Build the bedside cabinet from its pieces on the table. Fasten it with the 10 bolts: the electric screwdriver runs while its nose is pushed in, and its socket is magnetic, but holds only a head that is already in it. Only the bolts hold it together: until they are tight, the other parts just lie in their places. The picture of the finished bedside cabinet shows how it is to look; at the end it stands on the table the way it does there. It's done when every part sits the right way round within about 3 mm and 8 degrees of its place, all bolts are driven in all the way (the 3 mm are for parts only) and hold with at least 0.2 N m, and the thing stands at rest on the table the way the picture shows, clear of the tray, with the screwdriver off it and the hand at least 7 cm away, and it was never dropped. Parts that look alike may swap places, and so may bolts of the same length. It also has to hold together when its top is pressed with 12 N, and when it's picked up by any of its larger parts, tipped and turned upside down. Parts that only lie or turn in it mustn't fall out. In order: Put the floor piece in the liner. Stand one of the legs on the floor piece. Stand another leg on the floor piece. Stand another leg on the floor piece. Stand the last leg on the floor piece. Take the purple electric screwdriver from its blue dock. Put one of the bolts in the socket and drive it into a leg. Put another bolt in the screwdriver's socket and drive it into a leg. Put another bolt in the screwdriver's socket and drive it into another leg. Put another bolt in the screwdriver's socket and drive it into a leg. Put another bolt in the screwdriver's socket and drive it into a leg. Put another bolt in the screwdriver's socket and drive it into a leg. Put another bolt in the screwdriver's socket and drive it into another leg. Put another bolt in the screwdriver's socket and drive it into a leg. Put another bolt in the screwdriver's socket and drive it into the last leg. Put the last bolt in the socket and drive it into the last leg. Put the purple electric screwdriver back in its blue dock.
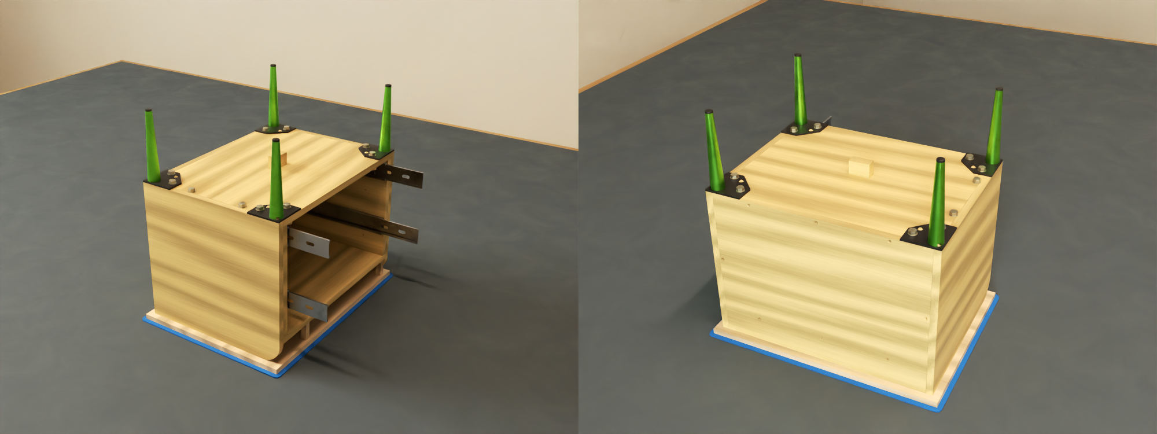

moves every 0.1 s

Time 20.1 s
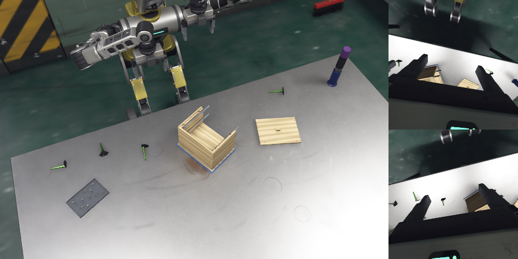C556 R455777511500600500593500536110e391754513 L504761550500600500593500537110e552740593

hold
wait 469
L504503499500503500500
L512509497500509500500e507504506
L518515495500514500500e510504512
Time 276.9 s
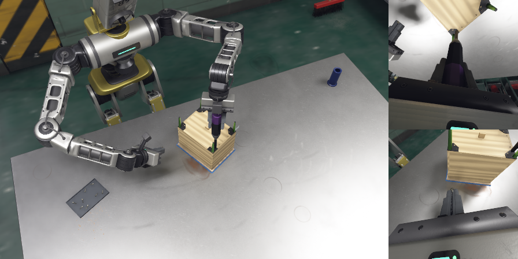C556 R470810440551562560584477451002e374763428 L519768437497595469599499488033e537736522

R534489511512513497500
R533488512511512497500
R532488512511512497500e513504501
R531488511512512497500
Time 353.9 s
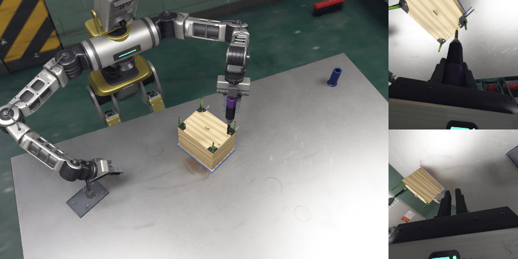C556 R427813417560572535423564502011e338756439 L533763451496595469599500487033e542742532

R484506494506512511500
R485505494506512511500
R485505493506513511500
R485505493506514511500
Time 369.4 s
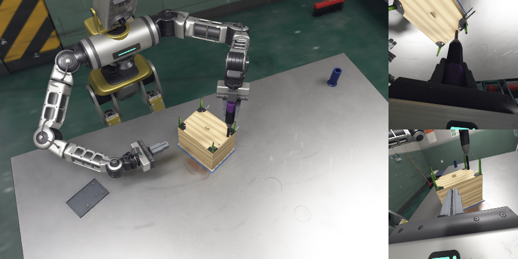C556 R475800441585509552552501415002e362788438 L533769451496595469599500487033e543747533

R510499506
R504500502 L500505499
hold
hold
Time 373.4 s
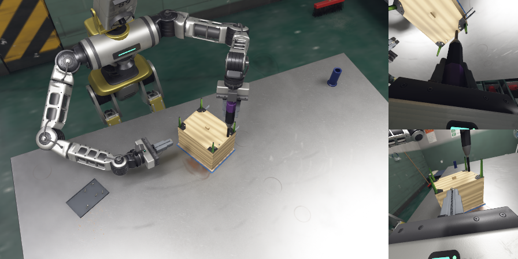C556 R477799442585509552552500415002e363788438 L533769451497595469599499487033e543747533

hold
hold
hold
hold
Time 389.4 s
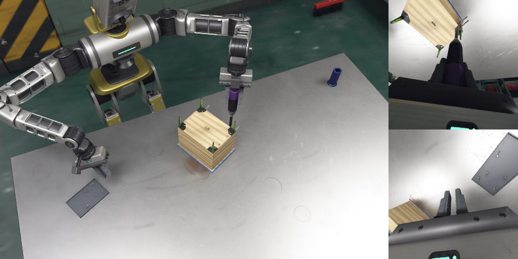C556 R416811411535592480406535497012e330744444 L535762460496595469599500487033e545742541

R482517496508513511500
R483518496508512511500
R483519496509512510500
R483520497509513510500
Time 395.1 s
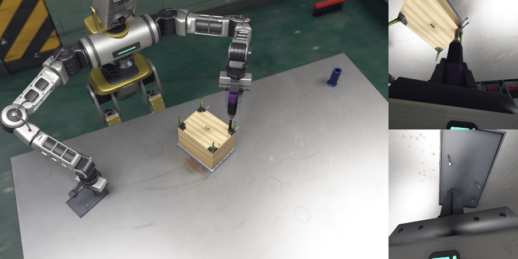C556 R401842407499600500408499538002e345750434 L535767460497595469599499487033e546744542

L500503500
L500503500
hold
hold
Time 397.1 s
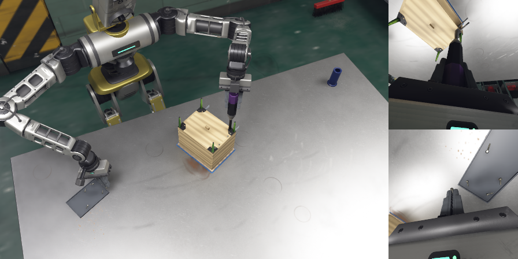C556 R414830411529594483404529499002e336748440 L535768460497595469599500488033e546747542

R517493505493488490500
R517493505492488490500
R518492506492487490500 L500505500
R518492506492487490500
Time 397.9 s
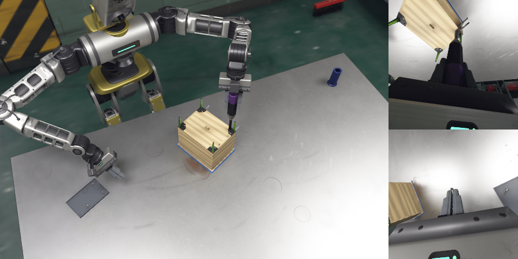C556 R430823416563575480426549454002e332749442 L535768460497595469599499487033e546747542

R518492507492488490500
R519491507492488490500
R519490507492487491500 L500505499
R518491508493487491500
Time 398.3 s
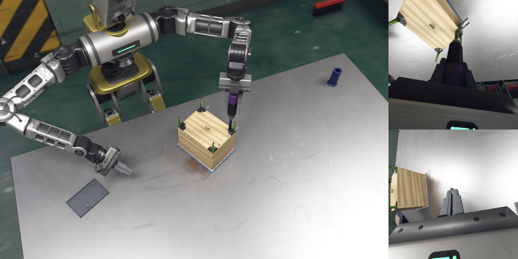C556 R438818420576563486445552435002e334750441 L535769460497595469599499487033e546747542

R519490508493487490500
R519490508492487490500 L500504500
R517490507491488491500
R517491507492488491500
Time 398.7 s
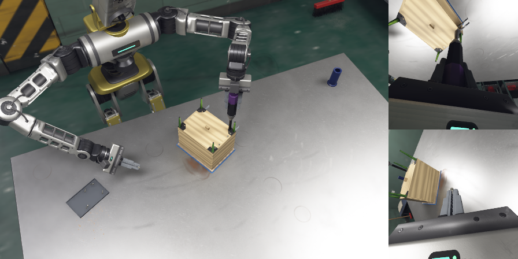C556 R446814423587550494466549420002e342742436 L535769460497595469599499487033e546747542

R517492509492487491500e518495492
R517491509492487491500e513502494
R516490509492487491500e510506495
R516490509492487490500
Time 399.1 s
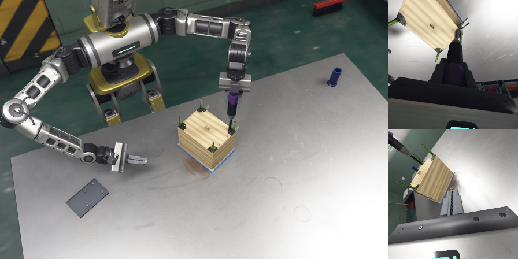C556 R453810427593537507491541409002e348741433 L535769460497595469599499487033e546747542

R516492509493487490500e511509495
R515492509492487491500 Le500501500
R514492509492487491500e513507495 L500504500
R515491508492487490500 L500504500
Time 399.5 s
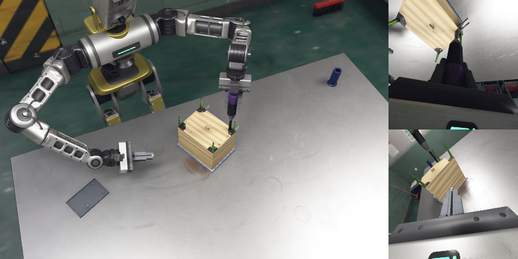C556 R460806431594525523515530406002e354745430 L535769460497595469599499487033e546747542

R514492508492488490500
R513492508492488491500
R513493508492487491500
R513493508492487490500
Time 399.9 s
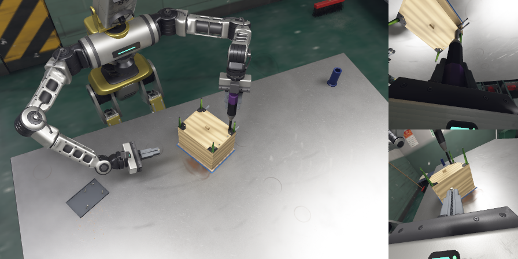C556 R466802435591515539537514408002e362747428 L535769460497595469599499487033e546747542

R515493509493488490500
R517493511493488491500
R520495513494491494500
R522497514497496497500 L500504500
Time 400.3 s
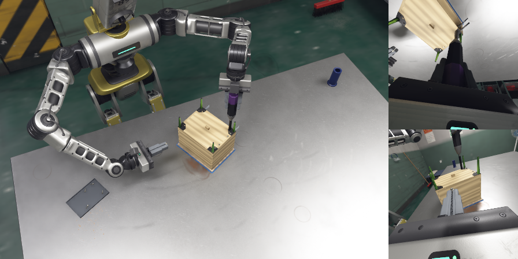C556 R474800440585509551552500414002e372749427 L535769460497595469599499488033e546747542

R516498510 L500504500
R508499504
R503500501
hold
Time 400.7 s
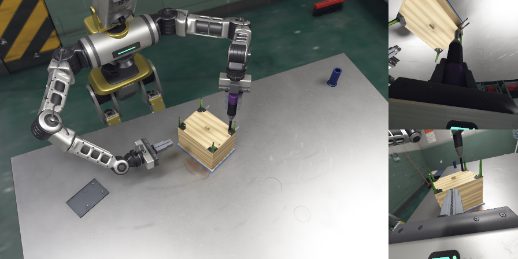C556 R477799442585509551552500414002e376749426 L535769460497595469599499487033e546747542

L500505500
hold
hold
hold
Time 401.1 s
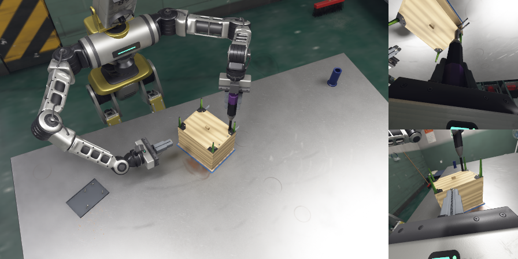C556 R477799442585509551552500414002e376749426 L535769460497595469599499487033e546747542

hold
hold
hold
L500502500
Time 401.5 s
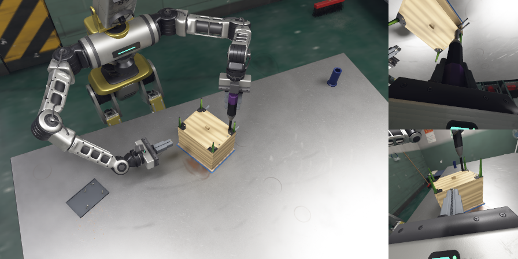C556 R477799442585509551552500414002e376749426 L535769460497595469599499487033e546747542

L500497500
L500494500
L500492500
L500482500
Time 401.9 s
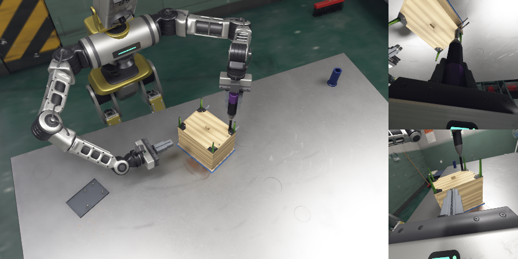C556 R478800442585509551552500414002e376750426 L535766460496595470599500487033e546747541

L498472501
L486475495
L470482488
L458487483
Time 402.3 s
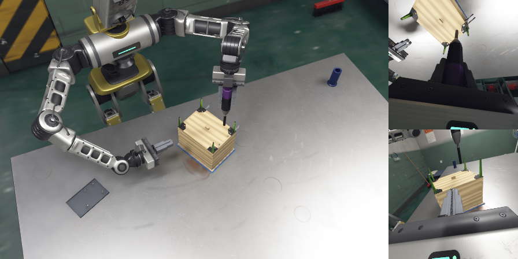C556 R478799442585509551552500414002e376749426 L526757456497595470599500487033e544742535

L454492482
L453494482e487491473
L452495482
L452494482
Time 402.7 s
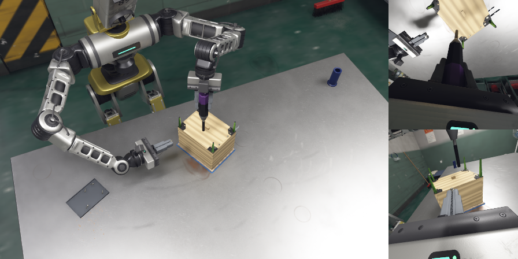C556 R478799442585509551552500414002e376749426 L505755448497595469599499487033e538738522

L453494483
L454495483
L455495483e476488473
L460494485
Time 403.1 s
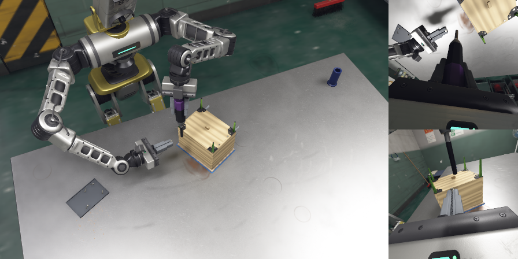C556 R477799442585509551552500414002e376749426 L485753440497595469599499487033e528734509

L468495488
L479497492
L489498497
L496498500
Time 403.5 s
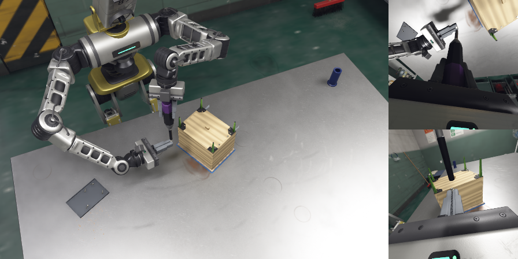C556 R477800442585509551552500414002e376749426 L477752438497595469599499488033e521732503

hold
hold
hold
hold
hold
hold
hold
L500499500
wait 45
R500499500500500500508
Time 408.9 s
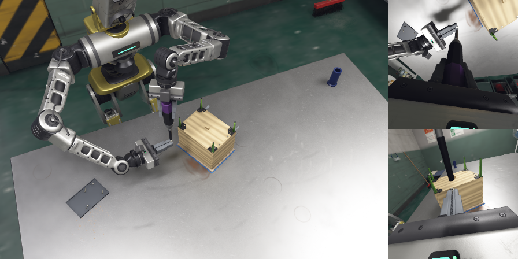C556 R477799442585509551552500414002e376749426 L477752437497595469599500487033e521732503

R501495499
R501491497
R500491496
R500493498
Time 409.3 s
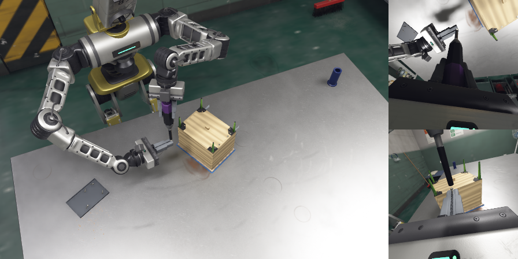C556 R478797441585509551552500414002e376747426 L477752437497595469599500487033e521732503

R500494499
R500495500
R500495500
R500495500
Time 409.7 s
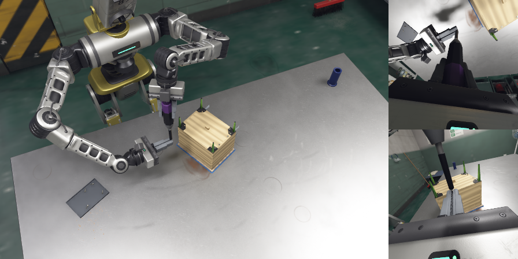C556 R478795440585510551552500414002e375746426 L477752437497595469599500487033e521732503

R500494500
R500493500
R501493500501499497500
R501494500503499494500
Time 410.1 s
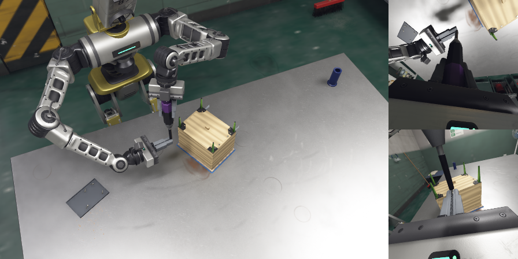C556 R478793440585509552552500415003e375745426 L477751438497595469599499487033e521731503

R501494501504500494500
R501495501503500495500 L500504500
L500502500
R500497501501500498500 L500502500
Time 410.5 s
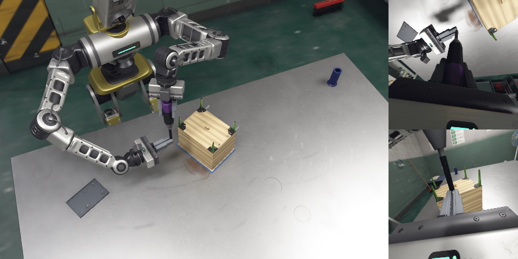C556 R478792440585502552552500415003e375748426 L477751438497595469599499488033e521731503

R500497500
hold
R501501500
R500504500
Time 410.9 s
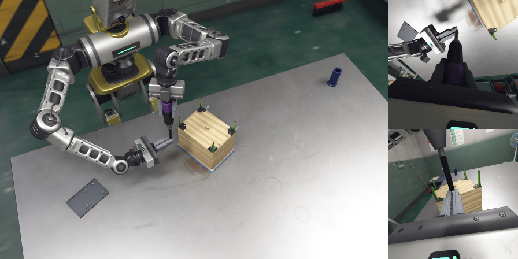C556 R478792440586501552552500414003e375749426 L477751438497595469599499488033e521731503

R500503501
hold
R500500500
hold
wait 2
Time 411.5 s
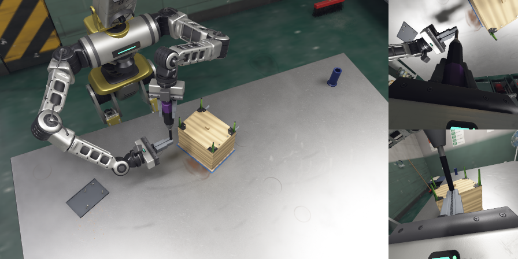C556 R478793440585501552552500415002e375750426 L477752438497595469599499487033e521732503

hold
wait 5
R500500500500500500515
R500500500500500500510
hold
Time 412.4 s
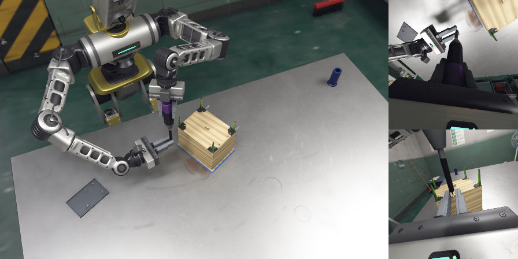C556 R478793440585501552552500415012e375749426 L477752437497595469599499487033e521732503

R496504499
R492507497
R486506491498502500500 L501490501
R480504485495505501500 L505480501
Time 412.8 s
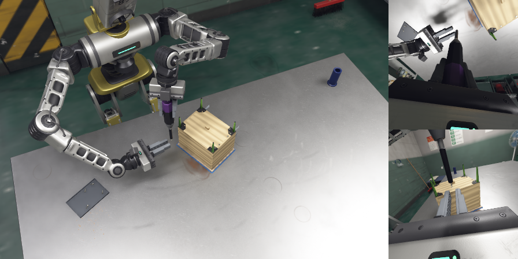C556 R474796437587502550550498413012e373750427 L477750438496595469599500487033e521731503

R480504486491508501500 L519485501
R485506489488510501500 L538497500
R489507490487511501500 L551505499
R489505490487512501500 L553507499
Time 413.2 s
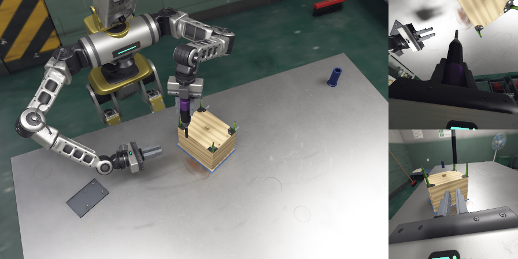C556 R468798433592510537538485409012e361748428 L492748437496595469599500487033e526732508

R487505490487512502500 L551508500
R487506489487511503500 L548508500e513505516
R487506489487511503500 L536514499
R487506489487511504500 L520521500
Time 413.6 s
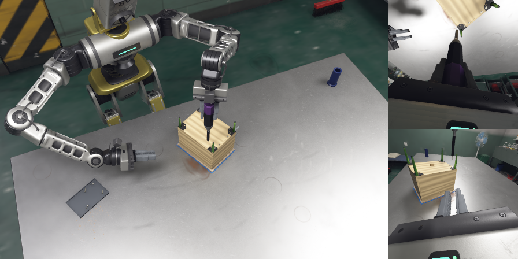C556 R461801427597521514521465409012e349751432 L513755437496595469599500487033e532736515

R485506488487510505500 L507520500
R484507488487509506500 L501515501
R484507488487509507500 L499508500
R483508488487509508500 L499504500
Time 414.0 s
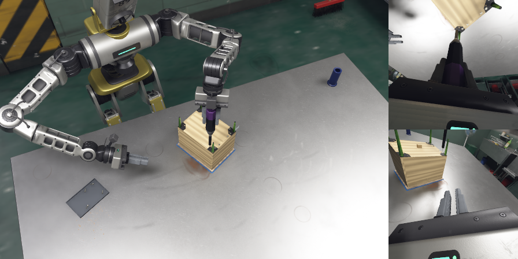C556 R455803423595530497513451414012e340754437 L514761437497595469599500487033e534740516

R482508488488509509500 L500502501
R481508487489508510500 L500500501
R480509486489507511500
R480509486489507512500
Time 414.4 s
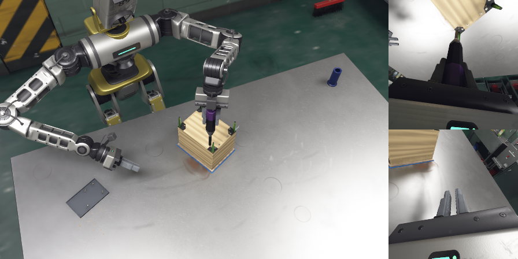C556 R446807417588543479512438423012e332759443 L514762437497595469599500487033e534741517

R479509486490506513500
R478509486491505514500
R478509487492504515500
R478509487493504515500
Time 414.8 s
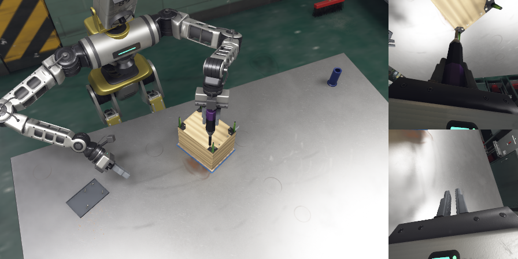C556 R435812410573558464522430432012e329757446 L514762437497595469599500487033e534741516

R478509487494503515500
R477510487495502516500
R476510487496501517500
R476510488498499518500
